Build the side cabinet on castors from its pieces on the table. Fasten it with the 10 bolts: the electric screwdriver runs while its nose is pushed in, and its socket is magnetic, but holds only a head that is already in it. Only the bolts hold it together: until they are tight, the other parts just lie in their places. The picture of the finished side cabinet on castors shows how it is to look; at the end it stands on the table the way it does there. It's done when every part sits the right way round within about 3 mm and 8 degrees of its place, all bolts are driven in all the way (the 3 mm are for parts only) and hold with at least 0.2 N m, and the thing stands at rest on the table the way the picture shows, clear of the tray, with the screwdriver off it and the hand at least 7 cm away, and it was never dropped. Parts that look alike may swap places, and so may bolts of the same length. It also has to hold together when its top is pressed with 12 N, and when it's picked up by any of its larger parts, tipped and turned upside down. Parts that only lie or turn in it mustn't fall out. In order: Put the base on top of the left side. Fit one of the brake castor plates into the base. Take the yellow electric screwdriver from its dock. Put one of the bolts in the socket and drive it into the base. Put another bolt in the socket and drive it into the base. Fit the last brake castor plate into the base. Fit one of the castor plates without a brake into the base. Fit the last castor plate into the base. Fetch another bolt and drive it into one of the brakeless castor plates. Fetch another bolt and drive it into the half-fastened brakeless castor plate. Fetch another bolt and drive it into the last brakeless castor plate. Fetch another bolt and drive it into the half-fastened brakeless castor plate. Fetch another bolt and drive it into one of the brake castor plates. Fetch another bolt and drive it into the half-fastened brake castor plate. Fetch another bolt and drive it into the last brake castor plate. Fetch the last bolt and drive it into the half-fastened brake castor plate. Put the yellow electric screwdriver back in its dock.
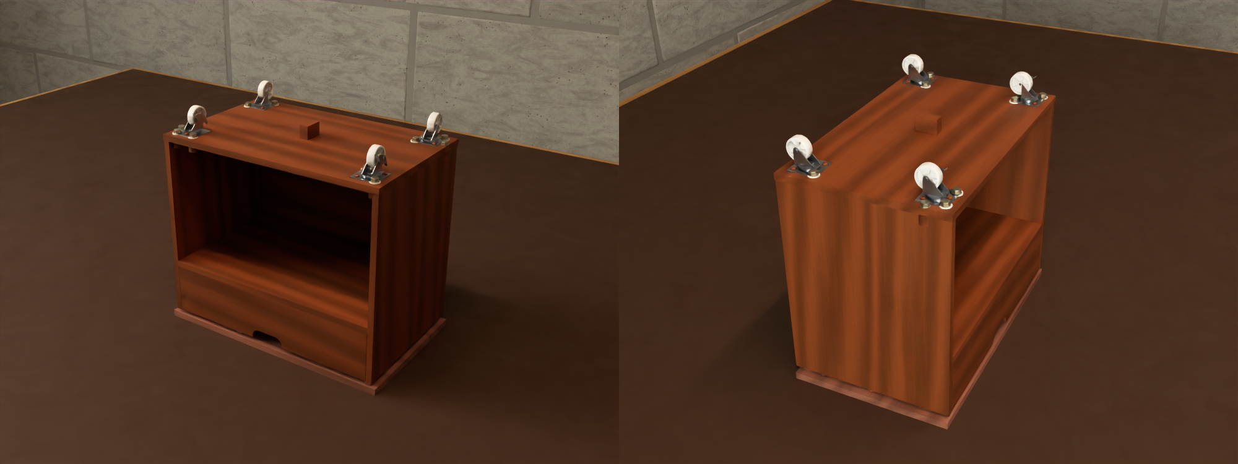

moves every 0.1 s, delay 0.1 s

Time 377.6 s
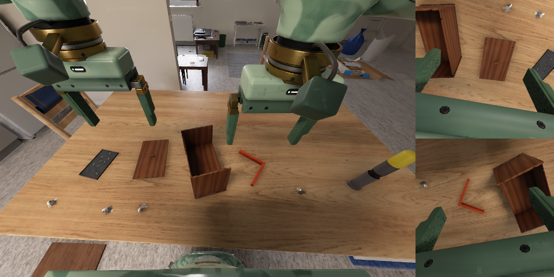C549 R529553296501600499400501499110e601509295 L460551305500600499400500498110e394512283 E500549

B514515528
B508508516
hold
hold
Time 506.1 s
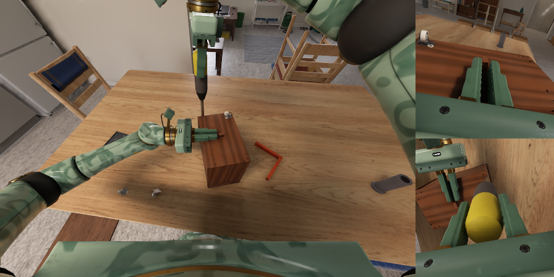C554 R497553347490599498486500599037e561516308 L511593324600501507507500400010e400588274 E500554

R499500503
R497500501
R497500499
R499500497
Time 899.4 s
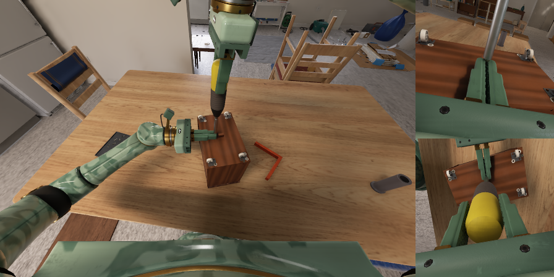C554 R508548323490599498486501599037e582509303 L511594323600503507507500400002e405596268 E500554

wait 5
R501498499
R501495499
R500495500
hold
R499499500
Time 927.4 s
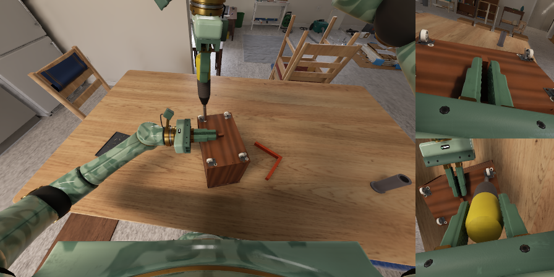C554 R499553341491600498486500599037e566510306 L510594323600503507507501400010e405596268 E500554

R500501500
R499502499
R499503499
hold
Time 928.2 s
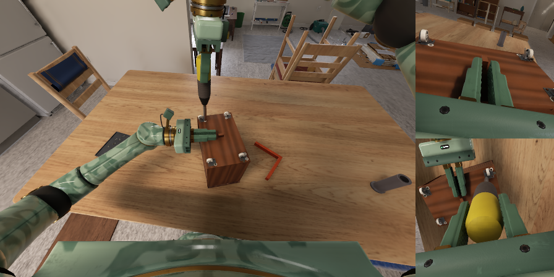C554 R499553342491600498486501599037e566510306 L510594323600503507507501400010e405596268 E500554

R499502500
hold
hold
R500502499
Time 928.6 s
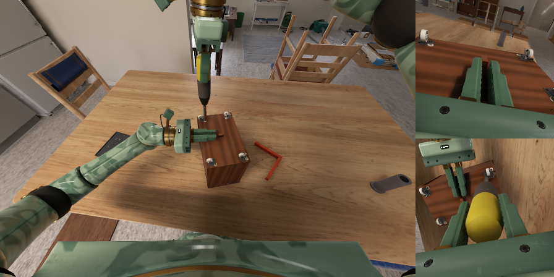C554 R499553342491600498486501599037e566510306 L510594323600503507507501400010e405596268 E500554

hold
hold
R500502500
hold
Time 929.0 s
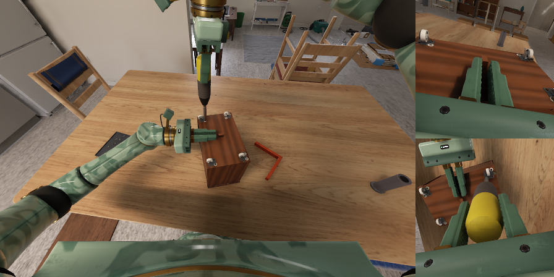C554 R499554342491600498486501599037e566510306 L510594323600503507507501400010e405596268 E500554

R500502499
hold
hold
hold
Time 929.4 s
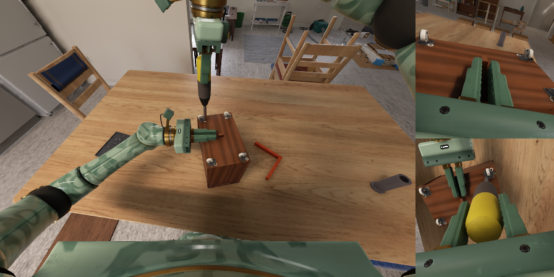C554 R499554342491600498486501599037e567510306 L510594323600503507507501400010e405596268 E500554

R500502499
hold
hold
hold
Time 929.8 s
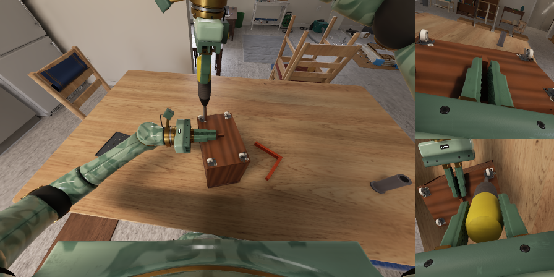C554 R499554342490600498486501599037e567511306 L510594323600503507507501400010e405596268 E500554

hold
hold
hold
hold
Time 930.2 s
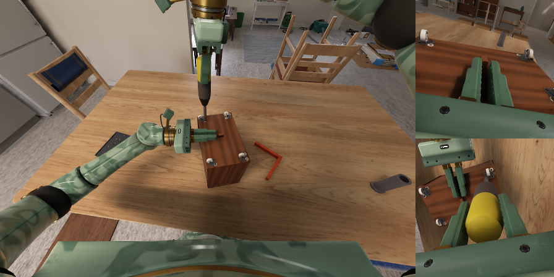C554 R499554342490600498486501599037e567511306 L510594323600503507507501400010e405596268 E500554

R500502500
hold
hold
hold
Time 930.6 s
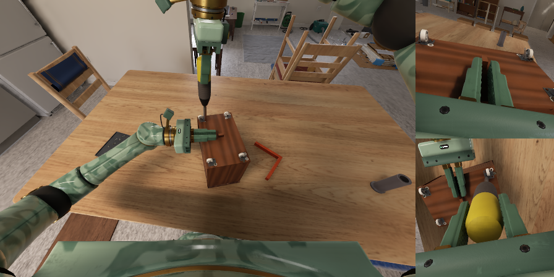C554 R499554342490600498486501599037e567511306 L510594323600503507507501400010e405596268 E500554

hold
R499501500
R499502500
hold
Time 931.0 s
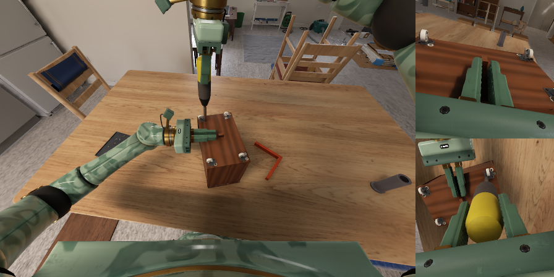C554 R499554342491600497485501599037e567511306 L510594323600503507507501400010e405596268 E500554

hold
hold
hold
hold
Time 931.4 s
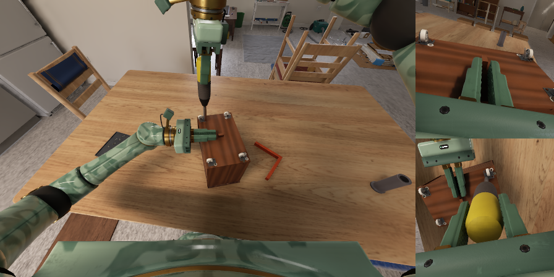C554 R499554342491600497486501599037e566511306 L510594323600503507507501400010e405596268 E500554

hold
R500502500
hold
hold
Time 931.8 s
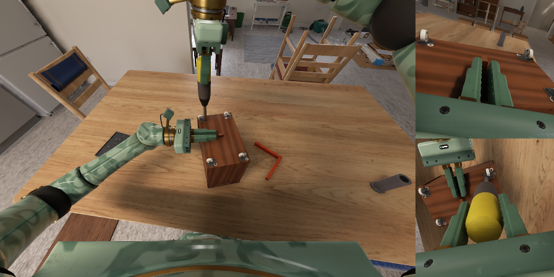C554 R499555342491600497486501599037e566511306 L510594323600503507507501400010e405596268 E500554

hold
hold
hold
hold
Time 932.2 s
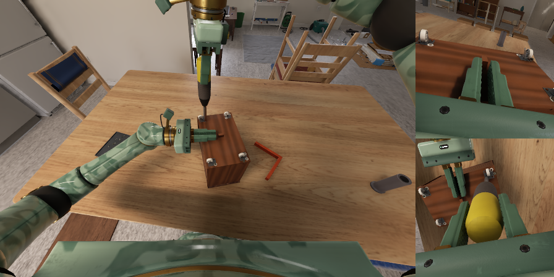C554 R499555342491600497486501599037e566511306 L510594323600503507507501400010e405596268 E500554

hold
hold
hold
hold
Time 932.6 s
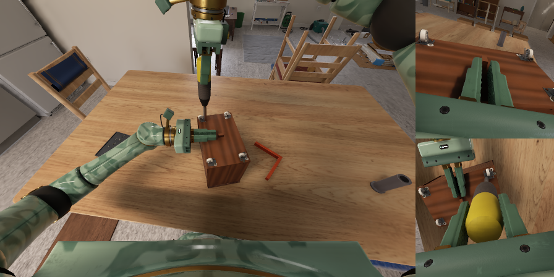C554 R499555342491600497486501599037e566511306 L510594323600503507507501400010e405596268 E500554

hold
hold
hold
hold
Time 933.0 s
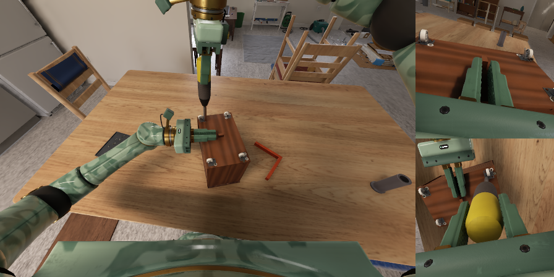C554 R499555342491600497486501599037e566511306 L510594323600503507507501400010e405596268 E500554

hold
hold
hold
hold
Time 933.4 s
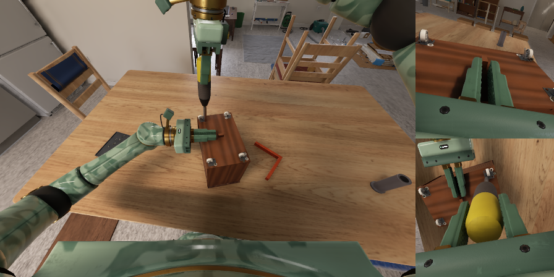C554 R499555342491600497486501599037e566511307 L510594323600503507507501400010e405596268 E500554

hold
hold
hold
hold
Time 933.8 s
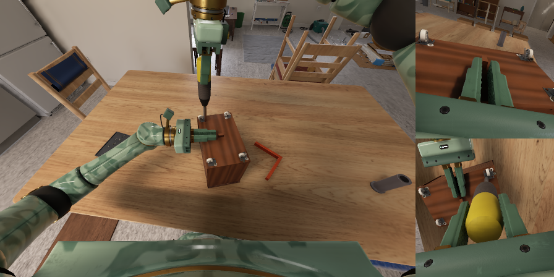C554 R499555342491600497486501599037e566511307 L510594323600503507507501400010e405596268 E500554

hold
hold
hold
hold
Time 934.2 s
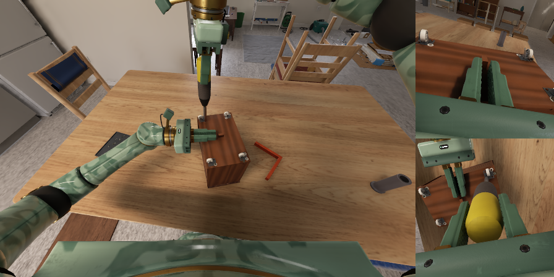C554 R499555342491600497486501599037e566511307 L510594323600503507507501400010e405596268 E500554

hold
hold
hold
hold
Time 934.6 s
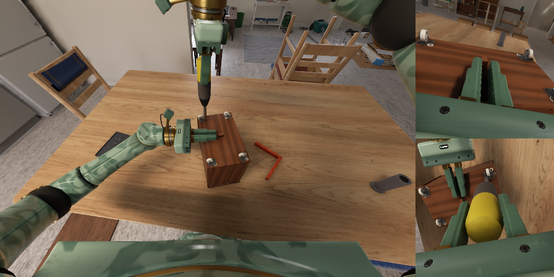C554 R499555342491600497486501599037e566511307 L510594323600503507507501400010e405596268 E500554

hold
hold
hold
hold
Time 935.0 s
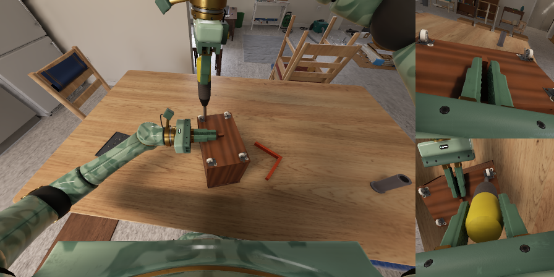C554 R499555342491600497486501599037e566511307 L510594323600503507507501400010e405596268 E500554

hold
hold
hold
hold
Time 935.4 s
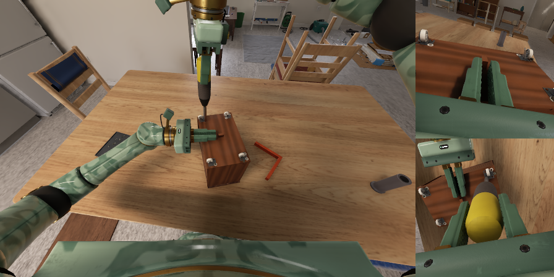C554 R499555342491600497486501599037e566511307 L510594323600503507507501400010e405596268 E500554

hold
hold
hold
hold
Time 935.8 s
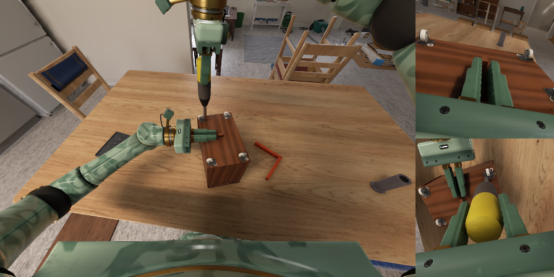C554 R499555342491600497486501599037e566511307 L510594323600503507507501400010e405596268 E500554

hold
hold
hold
hold
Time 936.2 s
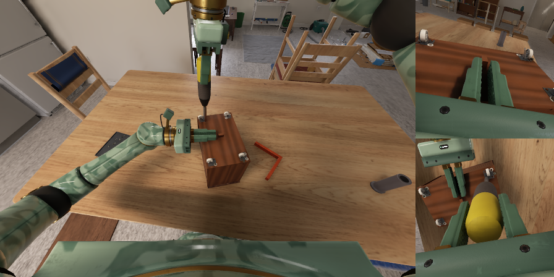C554 R499555342491600497486501599037e566511307 L510594323600503507507501400010e405596268 E500554

hold
hold
hold
hold
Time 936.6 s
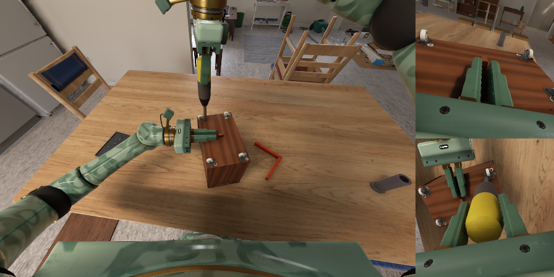C554 R499555342491600497486501599037e566511307 L510594323600503507507501400010e405596268 E500554

hold
R499499500
R499496500
R499493500
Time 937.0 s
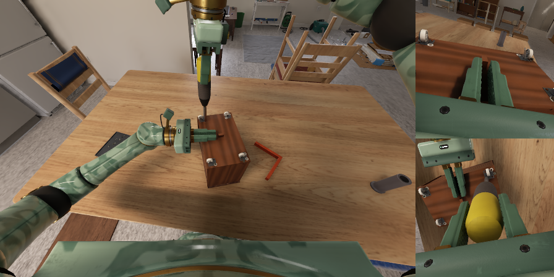C554 R499554342491600497486501599037e566511306 L510594323600503507507501400010e405596268 E500554

R500489499
R501478498
R503472497
R507475490
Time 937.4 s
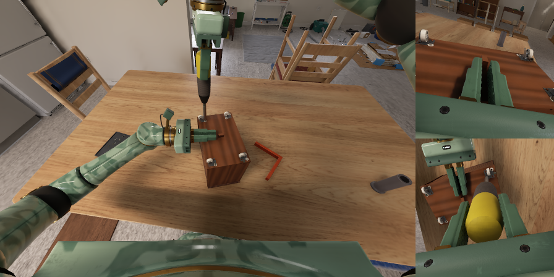C554 R499548341490599497486502599037e566506305 L510594323600503507507501400010e405596268 E500554

R512483482 L500499500
R515490476 L496497499
R516495473 L490493499
R517499472 L479486499498500501500
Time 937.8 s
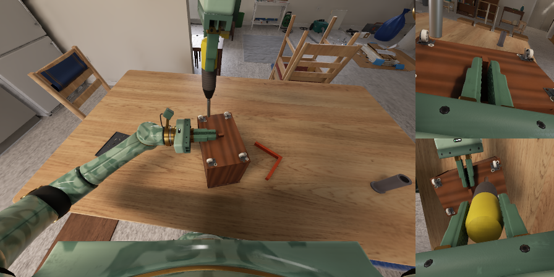C554 R503543335490599498486501599037e572504303 L510593323600503507507501400010e404595268 E500554

R518501472500500500500 L471481501494499502500
R515501478 L469490504486498504500
R511500485 L471503506478497507500
R506499492 L473510506474496509500
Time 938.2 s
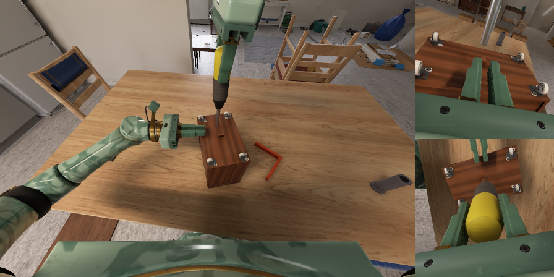C554 R510543325490599498486500599037e583504301 L499588324599507508508491401010e395589267 E500554

L475512505473495509500
L474513505473494509500
L473513505473494509500
L473513505473493510500
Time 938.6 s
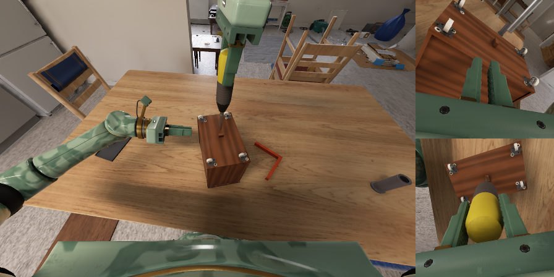C554 R512543323490599497486501599037e585504301 L487594327597524509520452415010e386578266 E500554

L474512505473492510500
L474511505474491510500
L473511505474490509503
L473512506474488509500
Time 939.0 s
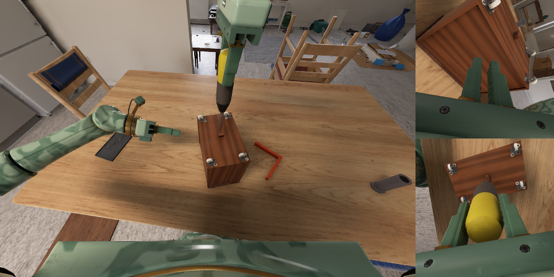C554 R512544323490599497486501599037e585504301 L477599329592538508535429438010e383572267 E500554

L473512506475487510497
L473512505476487510500
L473512504476486510497
L473512504477485510500
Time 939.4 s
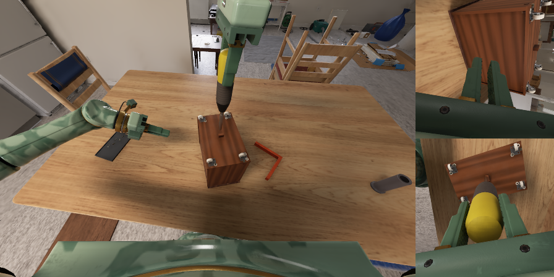C554 R512544323490599497486501599037e585504301 L466604332585552508552419475010e380566267 E500554

L473511504478484510500
L472511504478482510500
L472511506479482510500
L472511507480481510500
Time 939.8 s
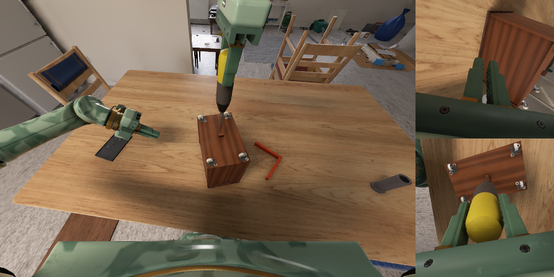C554 R512544323490599497486501599037e585504301 L454610334575566507564425516007e378562266 E500554

L472512506480480510500
L472511505481480510500
L471510504482479510500
L471509504483478510500
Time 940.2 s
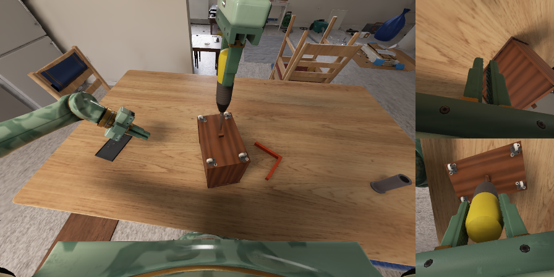C554 R512544323490599497486501599037e585504301 L442615336564577506563444553007e377559267 E500554

L472508505484478510500
L472510506485477510500
L473511507486476511500
L473512506487476511500
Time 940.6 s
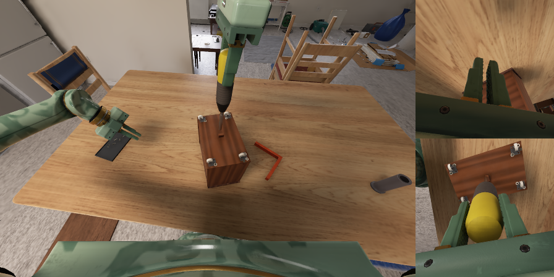C554 R512544323490599497486501599037e585504301 L429619338551586505547468582007e377557268 E500554

L473511506488476510500
L472511505489475510500
L471511505490474511500
L471510506491474511500
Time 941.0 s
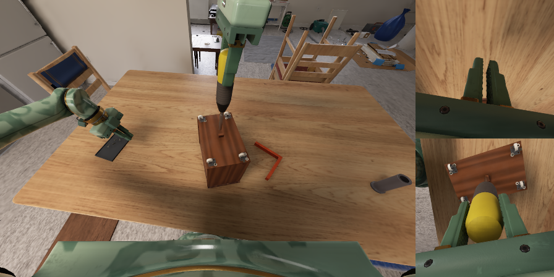C554 R512544323490599497486501599037e585504301 L418624340536593504517489598007e378556270 E500554

L472509507492474510500
L472509506493473510500
L471509505494473511500
L471508505495473511500
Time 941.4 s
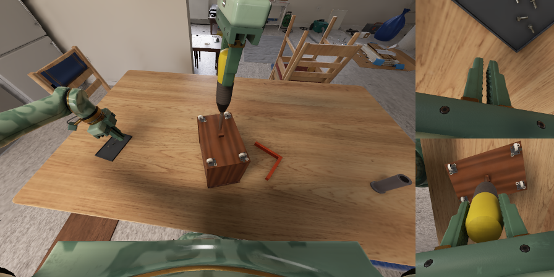C554 R512544323490599497486501599037e585504301 L406628343521598503480502598007e379556272 E500554

L471508506496473511500
L473509505496475510500
L476510504497479509500
L485512503498487506500e506501508
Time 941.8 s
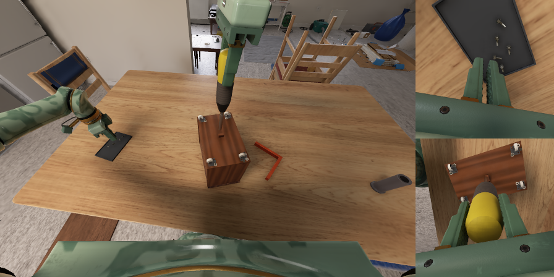C554 R512544323490599497486501599037e585504301 L394632344505600501444503583007e382557275 E500554

L494512501
L500507500500499501500
L501502499
hold
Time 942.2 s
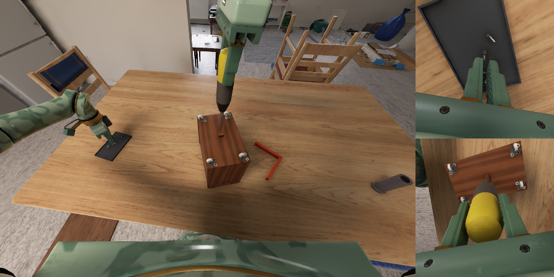C554 R512543323490599497486501599037e585504300 L390636345500600499435501576007e384558277 E500554

hold
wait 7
L500500499
L501503500501499500500
L502505500
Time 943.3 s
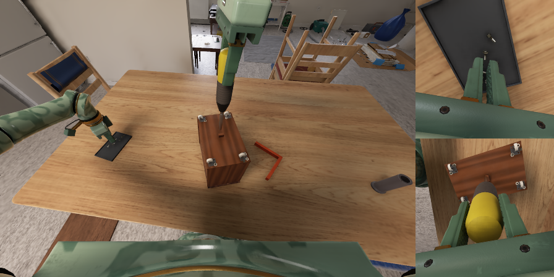C554 R512543323490599497486501599037e585504301 L390636345500600499435501576007e383558277 E500554

L502505500500499500500
L501505500
L500506500
L501506499
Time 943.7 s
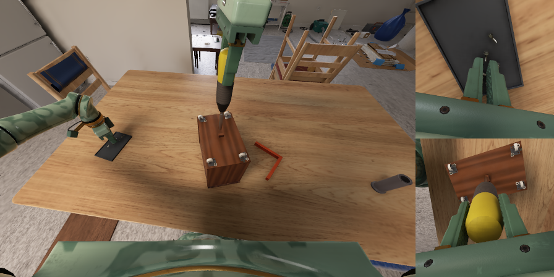C554 R512543323490599497486501599037e584504301 L391639345500600499434500575007e384559278 E500554

L501505499
L501505500
L500505500
L500504500
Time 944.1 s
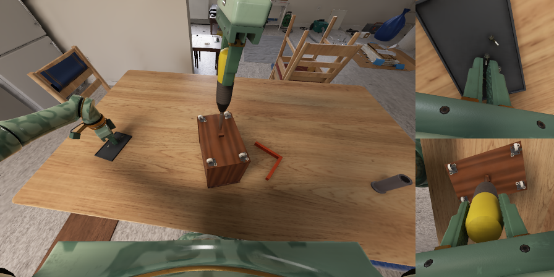C554 R512543323490599497486501599037e585504301 L391641345500600499434500575007e385560278 E500554

L500503500
L500499499
hold
hold
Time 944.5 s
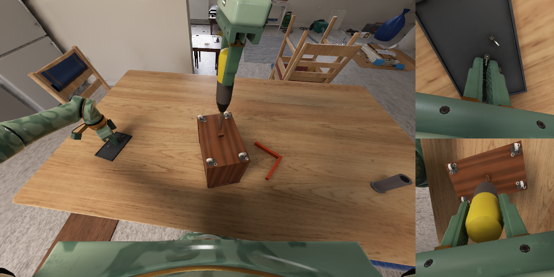C554 R512543323490599498486501599037e584504301 L391642345500600499434500575007e385561279 E500554

hold
hold
hold
hold
L500499500500500500497
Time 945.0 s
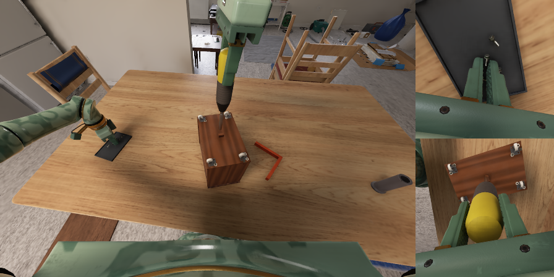C554 R512543323490599497486501599037e585504301 L391642345500600499434500575007e385561278 E500554

hold
hold
hold
hold
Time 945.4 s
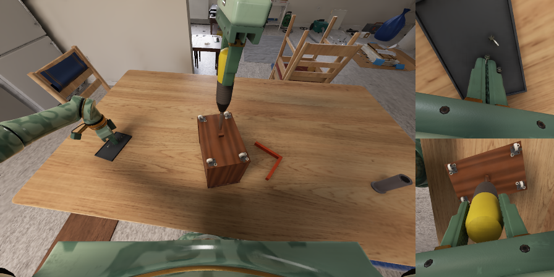C554 R512543323490599497486501599037e585504301 L391642345500600499434501575002e385561278 E500554

hold
hold
hold
hold
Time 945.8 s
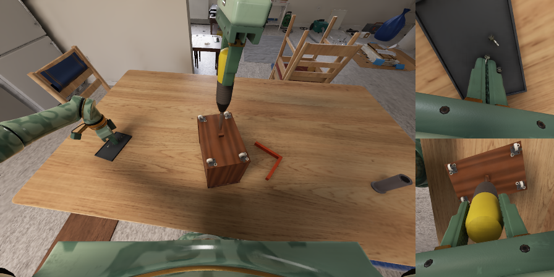C554 R512543323490599497486501599037e585504301 L391642345500600499434500575002e385561278 E500554

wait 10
L500499499
L500494499
L501488499500501500500
L505481498501505498500
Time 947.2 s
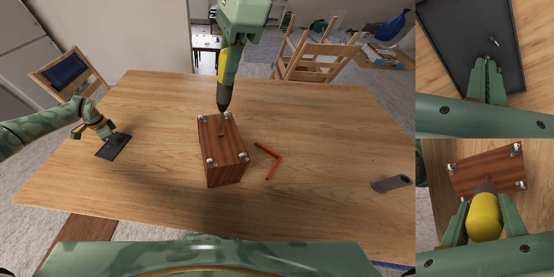C554 R512543323490599497486501599037e585504300 L391640345500600499434500575002e385560278 E500554

L512478497502511496500
L519480496503518493500
L524486494503523491500
L527489493504526490500
